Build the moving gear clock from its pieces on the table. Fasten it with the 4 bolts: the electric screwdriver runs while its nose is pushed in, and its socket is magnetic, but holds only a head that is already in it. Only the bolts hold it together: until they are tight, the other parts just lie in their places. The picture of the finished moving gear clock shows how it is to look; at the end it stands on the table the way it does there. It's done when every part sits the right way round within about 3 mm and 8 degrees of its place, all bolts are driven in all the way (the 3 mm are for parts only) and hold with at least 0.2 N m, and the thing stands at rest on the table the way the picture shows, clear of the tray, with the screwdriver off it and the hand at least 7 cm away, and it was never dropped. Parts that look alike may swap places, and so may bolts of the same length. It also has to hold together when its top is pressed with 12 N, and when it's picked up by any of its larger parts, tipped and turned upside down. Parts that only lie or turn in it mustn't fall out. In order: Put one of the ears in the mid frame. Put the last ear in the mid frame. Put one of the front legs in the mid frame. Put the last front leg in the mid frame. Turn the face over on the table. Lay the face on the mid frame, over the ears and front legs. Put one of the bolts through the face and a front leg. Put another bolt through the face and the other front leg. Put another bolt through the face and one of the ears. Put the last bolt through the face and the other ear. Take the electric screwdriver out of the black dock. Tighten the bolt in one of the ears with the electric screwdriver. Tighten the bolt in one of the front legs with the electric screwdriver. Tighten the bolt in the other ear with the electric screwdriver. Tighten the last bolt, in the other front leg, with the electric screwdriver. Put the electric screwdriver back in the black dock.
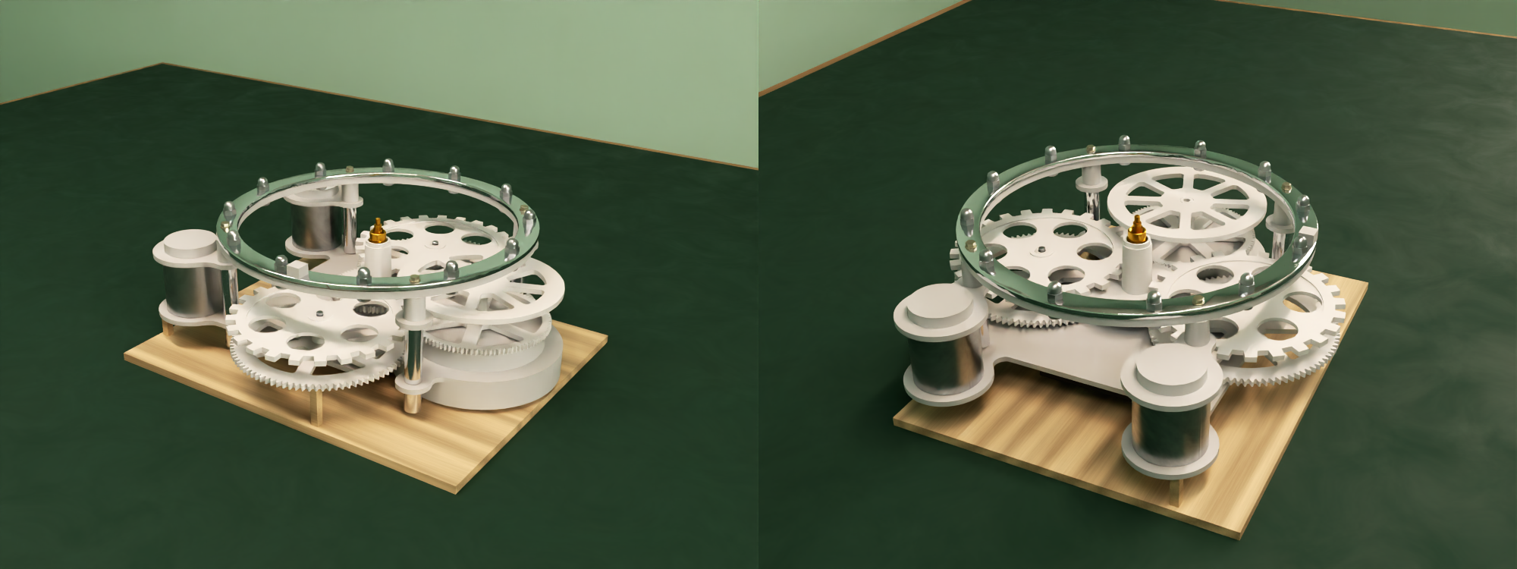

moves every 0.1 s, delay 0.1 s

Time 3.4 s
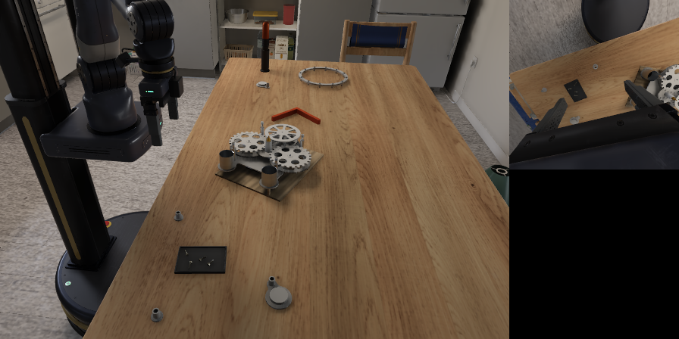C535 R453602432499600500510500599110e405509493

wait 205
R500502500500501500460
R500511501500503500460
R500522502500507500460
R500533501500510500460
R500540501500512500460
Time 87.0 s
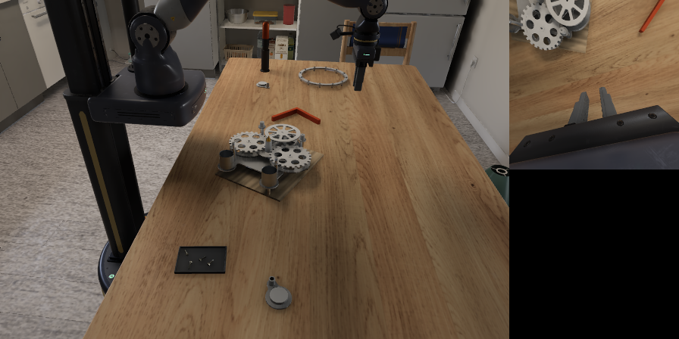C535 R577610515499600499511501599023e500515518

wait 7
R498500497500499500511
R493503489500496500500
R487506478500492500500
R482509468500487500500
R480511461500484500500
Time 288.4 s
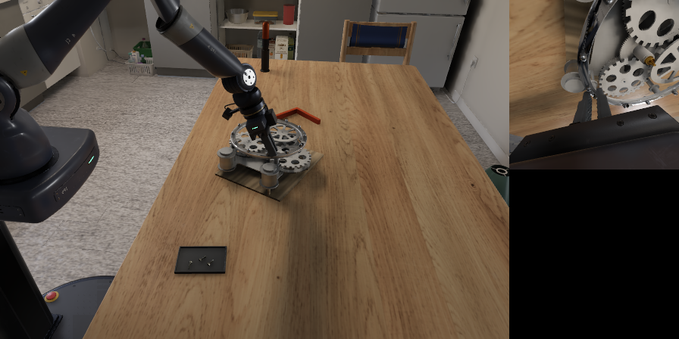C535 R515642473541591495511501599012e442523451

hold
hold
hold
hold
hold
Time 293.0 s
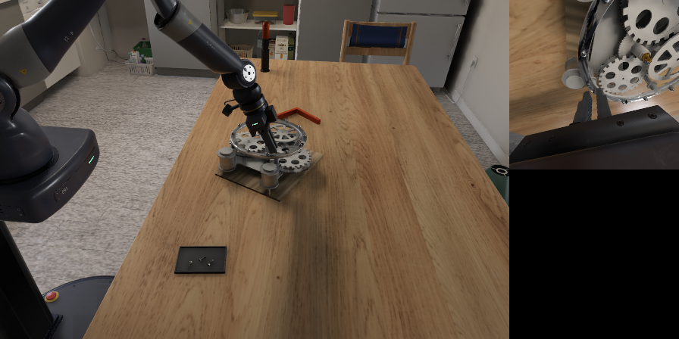C535 R515638472540591495511501599015e441521451

R488495482503514508500
R486498481504515510500
R486499480504515510500
R487500480505515510500
R486501480506515510500
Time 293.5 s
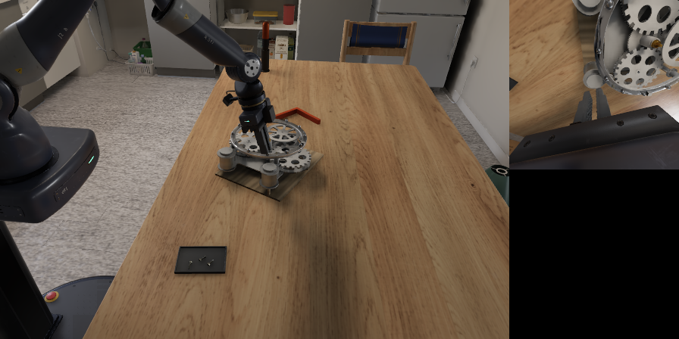C535 R509635463524597492536499593011e440517445

R486500480506515510500
R486500480506515511500
R486499480507514510500
R486500479508514509500
R485500479508514510500
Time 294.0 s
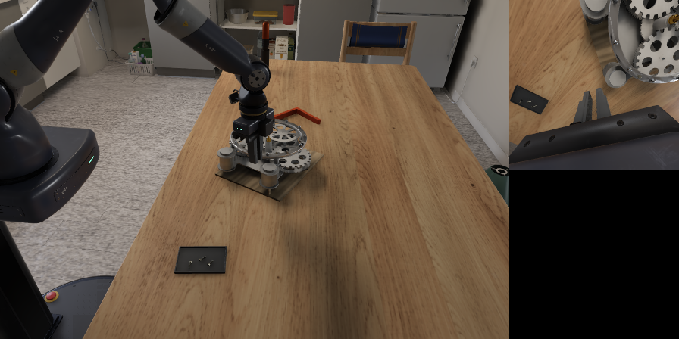C535 R502635453503600499561499579011e443516437

R485501480509514510500
R486501480510513509500
R486501479510513508500
R486502478510513508500
R486502478511513507500
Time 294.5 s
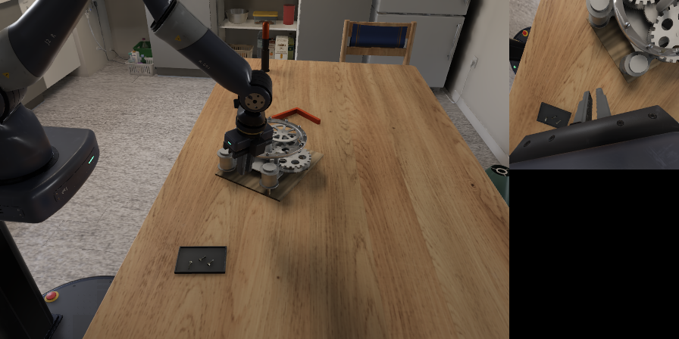C535 R494636442487598518580499560011e445516425

R487502478512513507500
R487503479512512506500
R487504480511512505500
R486505480512513504500
R487505480512513503500
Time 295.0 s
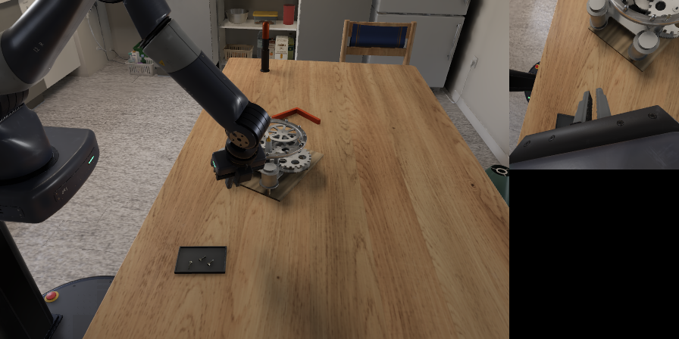C535 R488638430483589542592500539011e447518410

R487507479512514503500
R487508479511514502500
R486508479511515502500
R487508479510516501500
R487509480509516500500
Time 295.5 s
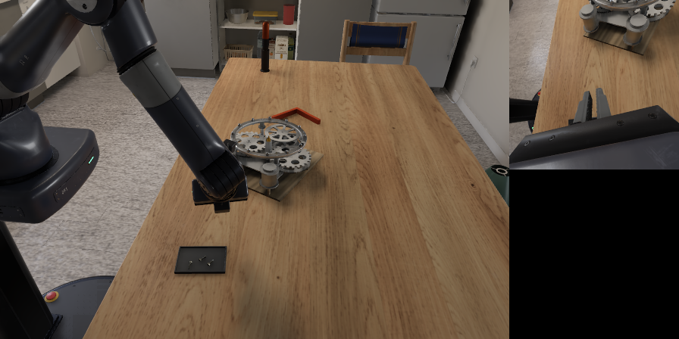C535 R481642419493577564599499513011e446523393

R487509479509516499500
R488509479509516499500
R487509480508517499500
R487509480507518498500
R487508479506518498500
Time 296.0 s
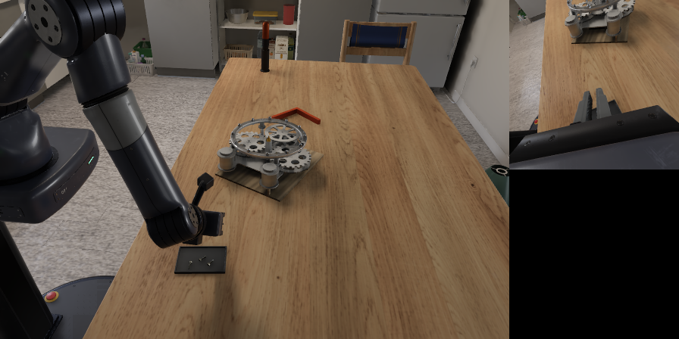C535 R475647408515564575598499481011e443529377

R487509480506518498500
R487509480505518498500
R487509480504518499500
R488509482504518499500
R489513484503516499500
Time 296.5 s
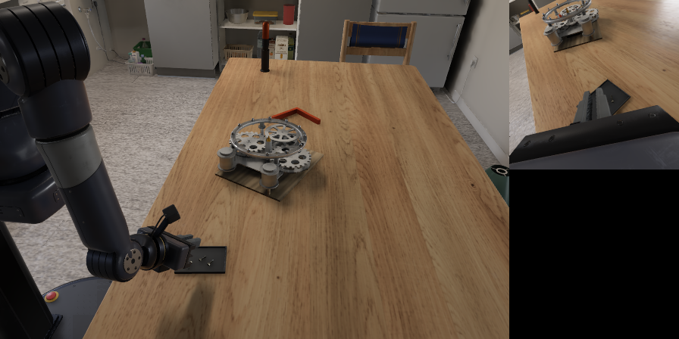C535 R468652397543556571586499449011e436536361

R491516487502513499500
R495518493501507500500
R497519498500503500500
R499513500
hold
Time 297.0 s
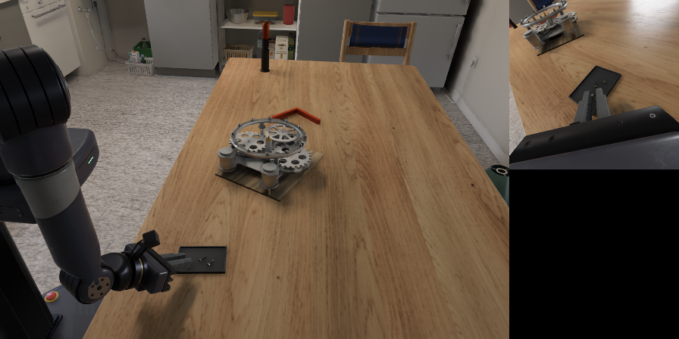C535 R465661391557553563574501433011e432546352

hold
hold
hold
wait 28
R503500503
R508500508500499500500
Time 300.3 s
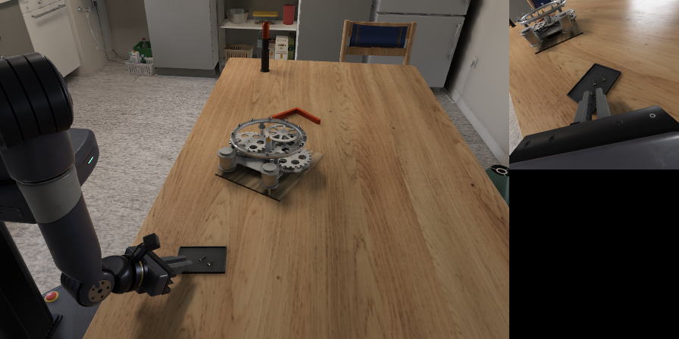C535 R465662391557553563574500433011e432547352

R512500512500498500500
R514500514
R511502512500499500500
R507505508
R503504504
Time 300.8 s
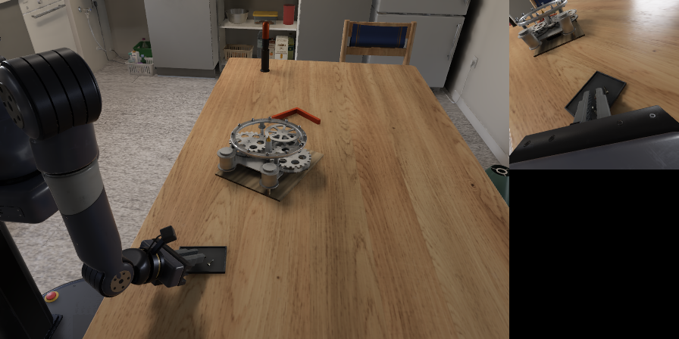C535 R471663397555553564576501435011e438548358

R500502502
hold
hold
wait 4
R500501501
R501502502
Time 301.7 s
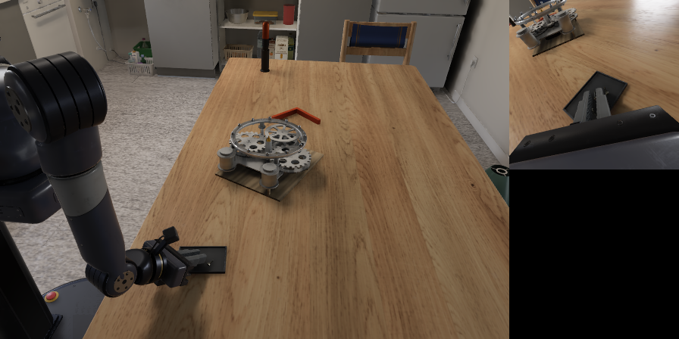C535 R472664398555553564576501435011e440549359

R501502502
R501501501
R500501501
R500501501
R500501502
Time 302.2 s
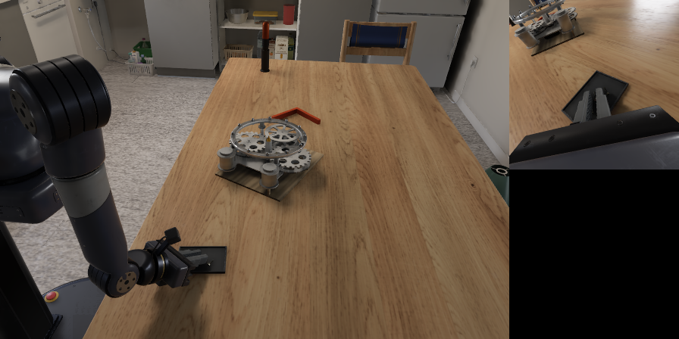C535 R472665399555553564576501435011e440550359

R500502502
hold
R499500500
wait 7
R500500500500500500489
hold
hold
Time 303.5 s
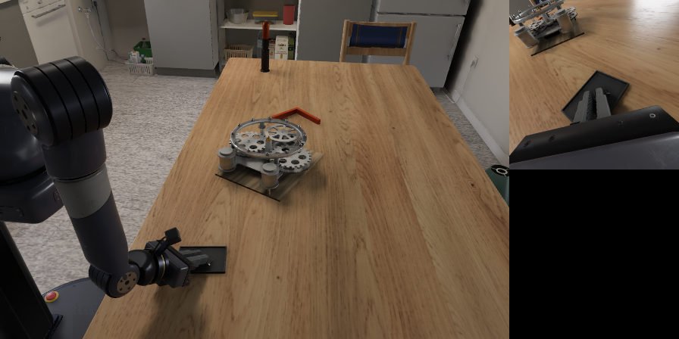C535 R472666399555553564576500435011e441551360

R499500501
hold
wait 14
R499499500
R499490501
R500479502500499500500
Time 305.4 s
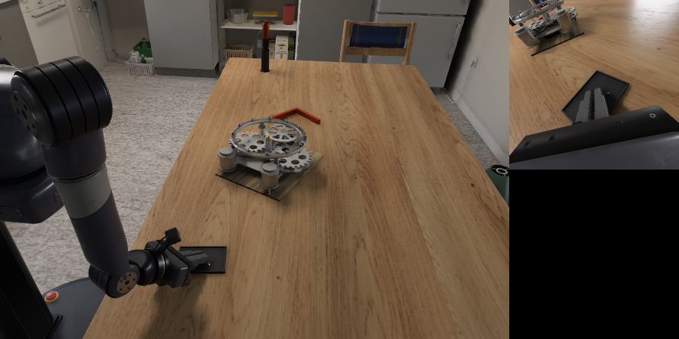C535 R472665399555553564576501435006e441551360

R500474505500496501500
R501476509501492502500
R503482516502488504500
R504489521503485505500
R504493523502483506500
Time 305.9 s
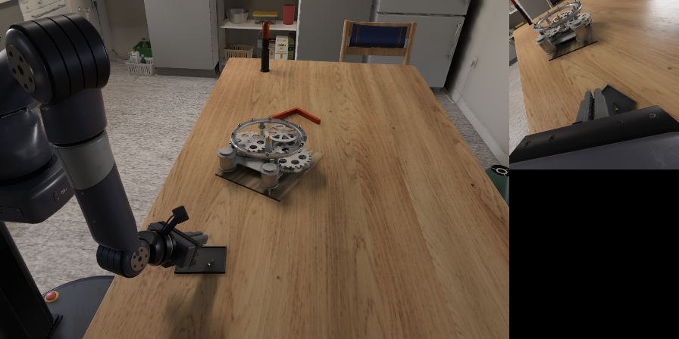C535 R473654404543554572584505446006e441539365

R504493524501482507500
R504493524499482508500
R504494524498483508500
R505493524497483508500
R505492524496484507500
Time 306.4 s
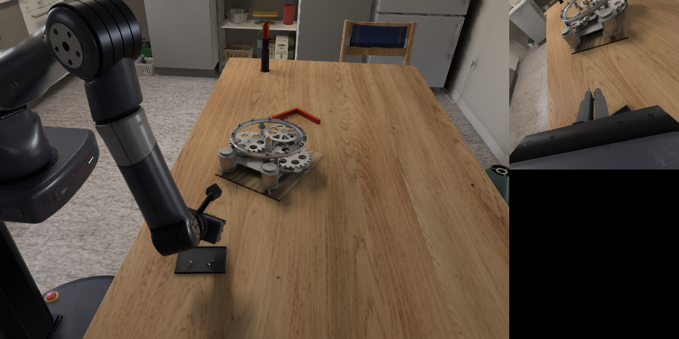C535 R475651417509559580595518476006e448536379

R506492525495484507500
R505492526494484507500
R505492526492484507500
R505492526491485506500
R505492526490486506500
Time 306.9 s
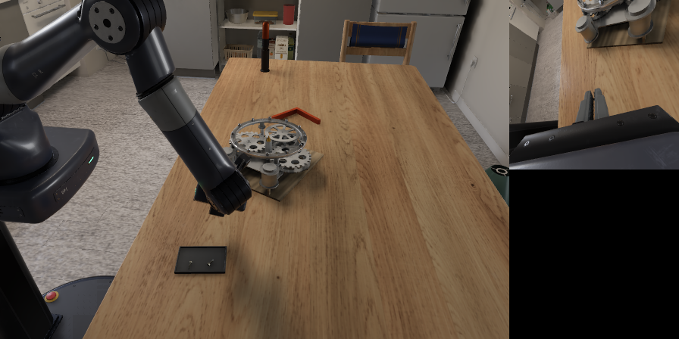C535 R479647431477567570595530502006e453533396

R505491526489486505500
R504491526488486504500
R504491527488487503500
R503491527487487501500
R503491526486488500500
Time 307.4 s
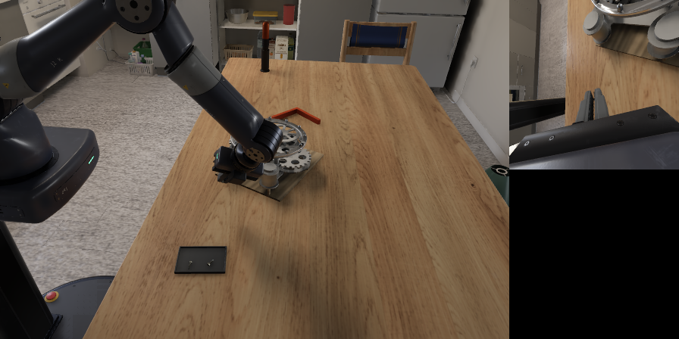C535 R481643445456578545590540518006e454530416

R502492526486489499500
R502493526486489498500
R502492527485489496500
R502492527485490495500
R502492526486491494500
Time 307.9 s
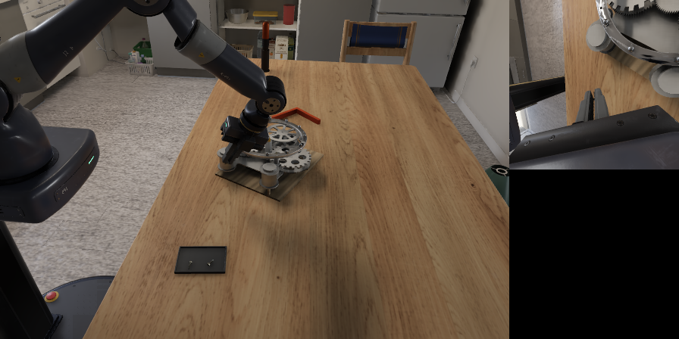C535 R483639460454588511587542526006e451528436

R502492526486491492500
R501493526487492490500
R501493526487492489500
R501493524488493488500
R501492525489493487500
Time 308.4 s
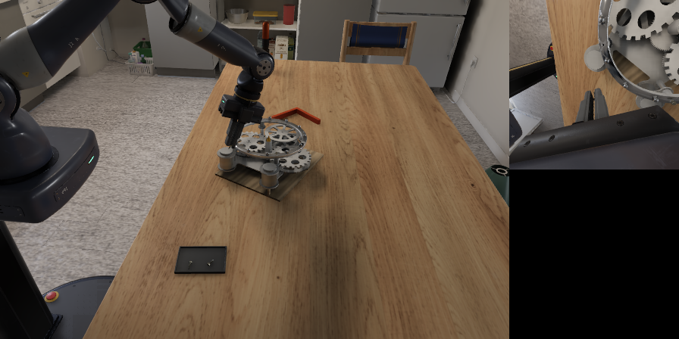C535 R484635475471594482589533530006e444526453

R501492524491493486500
R501492525491493485500
R500492524492495484500
R500493524494495483500
R500498519496495485500
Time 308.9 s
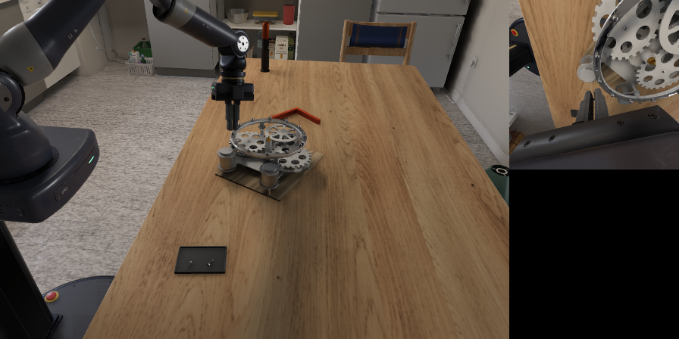C535 R485631489501593464592513537006e434524466

R501505515497496489500
R501512508498498493500
R500516503
R499511499
hold
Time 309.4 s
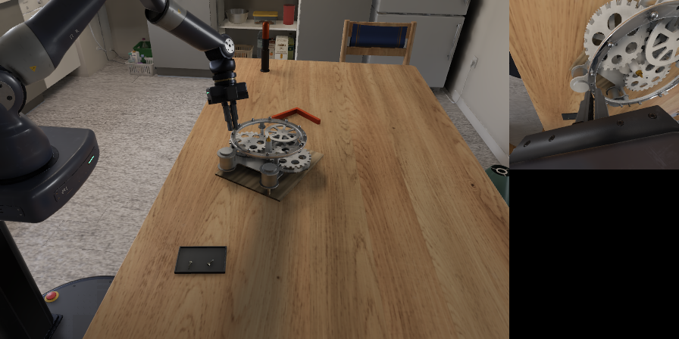C535 R486636494517590461591501541006e430526472

hold
hold
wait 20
R498501499
R497502499
R498503499
